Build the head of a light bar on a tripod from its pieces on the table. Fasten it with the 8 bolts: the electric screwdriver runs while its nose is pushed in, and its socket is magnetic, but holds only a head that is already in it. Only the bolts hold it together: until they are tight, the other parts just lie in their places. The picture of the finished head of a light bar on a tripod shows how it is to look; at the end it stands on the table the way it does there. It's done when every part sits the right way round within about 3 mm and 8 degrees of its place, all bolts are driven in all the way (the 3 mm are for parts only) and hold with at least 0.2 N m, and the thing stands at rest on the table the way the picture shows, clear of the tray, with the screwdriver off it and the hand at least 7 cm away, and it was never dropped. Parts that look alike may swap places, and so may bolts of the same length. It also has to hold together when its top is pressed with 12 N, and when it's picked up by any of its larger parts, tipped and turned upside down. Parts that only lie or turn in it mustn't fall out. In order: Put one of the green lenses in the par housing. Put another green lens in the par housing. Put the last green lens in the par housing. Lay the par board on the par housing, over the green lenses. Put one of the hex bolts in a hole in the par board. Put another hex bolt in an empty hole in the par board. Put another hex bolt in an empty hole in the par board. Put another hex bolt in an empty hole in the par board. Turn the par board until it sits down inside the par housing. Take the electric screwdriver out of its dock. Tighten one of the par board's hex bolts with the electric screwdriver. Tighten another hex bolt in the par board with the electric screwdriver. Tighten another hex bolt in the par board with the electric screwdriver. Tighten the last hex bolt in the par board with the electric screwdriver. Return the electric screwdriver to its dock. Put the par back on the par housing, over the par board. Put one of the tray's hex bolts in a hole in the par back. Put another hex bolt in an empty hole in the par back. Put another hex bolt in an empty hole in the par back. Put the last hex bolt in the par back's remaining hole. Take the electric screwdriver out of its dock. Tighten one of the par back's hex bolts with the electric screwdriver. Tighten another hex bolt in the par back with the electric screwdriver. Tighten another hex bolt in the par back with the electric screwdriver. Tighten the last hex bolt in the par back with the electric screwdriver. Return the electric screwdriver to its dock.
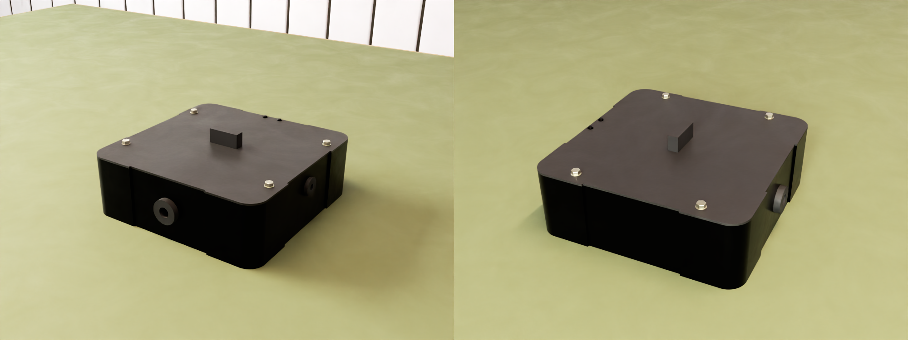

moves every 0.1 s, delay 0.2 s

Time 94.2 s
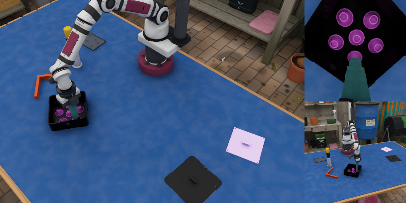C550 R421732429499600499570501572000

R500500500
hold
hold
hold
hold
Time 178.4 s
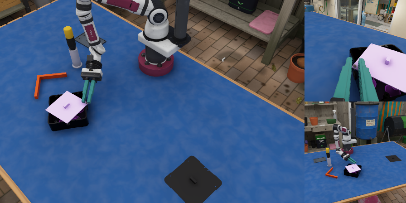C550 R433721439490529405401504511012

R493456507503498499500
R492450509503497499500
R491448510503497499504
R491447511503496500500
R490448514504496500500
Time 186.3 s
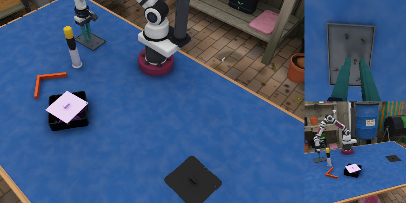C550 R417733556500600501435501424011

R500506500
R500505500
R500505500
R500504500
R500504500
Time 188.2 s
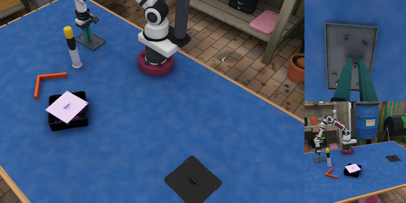C550 R417737556500600501436501423011

hold
hold
hold
hold
R500499500500500500489
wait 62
R500494500
R500486500
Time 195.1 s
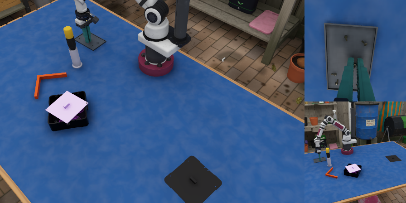C550 R417737556500600501436501423006

R499473498499501499500
R497463495498502498500
R495455492498503497500
R494451491498504497500
R494448491497505497500
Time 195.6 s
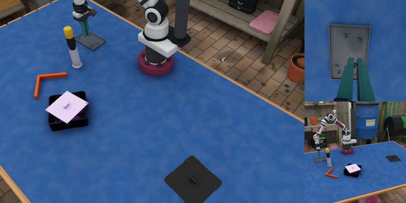C550 R416724555501600500434501425006

R495447492497504497500
R495446492497504496500
R495446491497504496500
R495447489496506496500
R495449485495507496500
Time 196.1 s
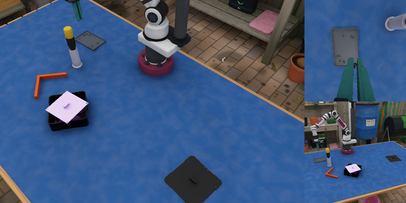C550 R414700551505600497429501429006

R494453477492511494500
R491458468489515492500
R488470458486519491500
R486482451483522491500
R485492445481525491500
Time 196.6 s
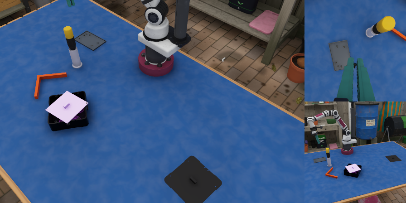C550 R410675541512598485419501442006

R485497442479526492500
R488500440478527494500
R491500440477527497500
R495500442478526499500
R498499446480524500500
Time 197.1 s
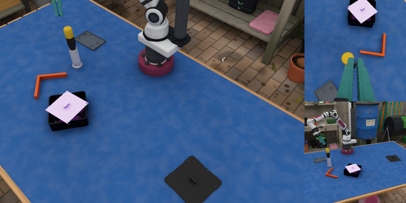C550 R403670510510584446401502484006

R501499449482522501500
R503499452483520503500
R504502455484519504500
R504507458486518504500
R504513461487517504500
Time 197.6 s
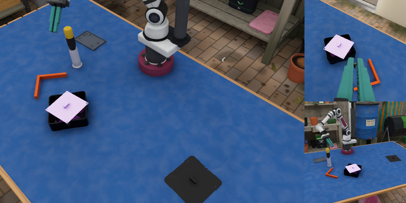C550 R403670484482562423403500523006

R505519464488515504500
R506530469489514504500
R507539474491513504500
R506546479494510504500
R504550483496508503500
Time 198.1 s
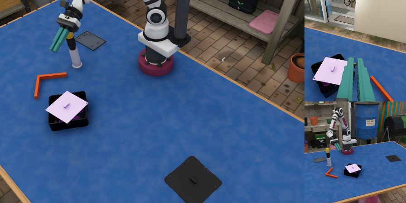C550 R405679465457542420412501548006

R504552486496507502500
R506552488497506502500
R506550489497506502500
R505547490498505502500
R503537494499504501500
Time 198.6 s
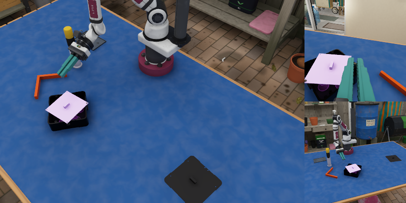C550 R408704457445533423419501558006

R502527497499502501500
R501515499
hold
hold
hold
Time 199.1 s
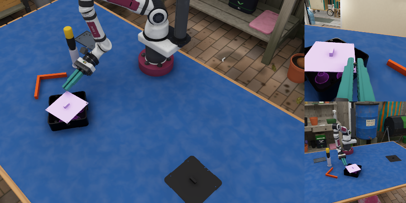C550 R409719455441530425421501562006

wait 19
R500501499
R501503499
R501504499500500501500
hold
hold
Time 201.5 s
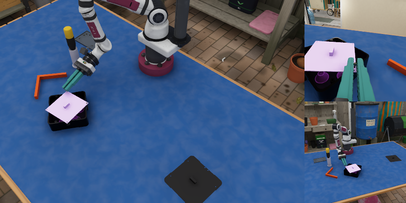C550 R409719454441530425422501562006

hold
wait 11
R500500500501500500500
R500500500502500500500
R500500500503500500500
hold
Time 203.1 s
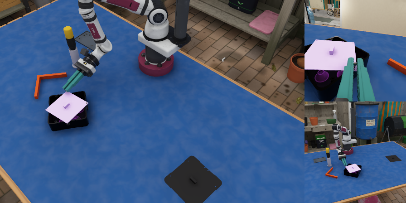C550 R409720454441530425422500562006

hold
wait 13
R500501500
R500502500
R500502500
hold
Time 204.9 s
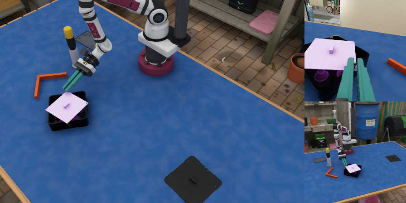C550 R409720454441532426422499562006

R500501500
hold
hold
hold
hold
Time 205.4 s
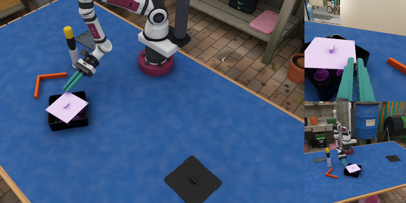C550 R409721454441532426422499562006

hold
hold
hold
hold
hold
hold
hold
hold
hold
hold
hold
hold
R500501500
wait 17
R500501500
hold
hold
hold
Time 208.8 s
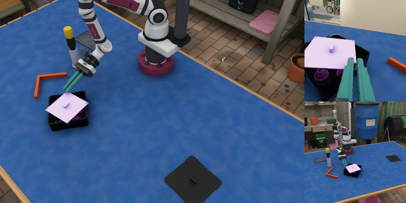C550 R409721454441532426422499562006

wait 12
R500501500
R500502500
R500502500
hold
hold
hold
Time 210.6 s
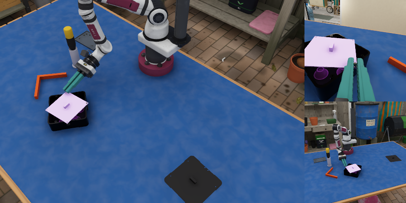C550 R409722454441532426422499562006

hold
hold
hold
hold
R500500500500500500514
R500500500500500500506
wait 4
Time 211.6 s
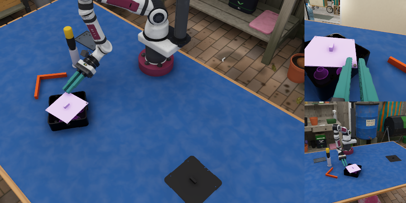C550 R409722454441532426422499562012

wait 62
R500498500
R500490500
R499480501
R497467504501500499500
R495457508502499498500
R495451511503498498500
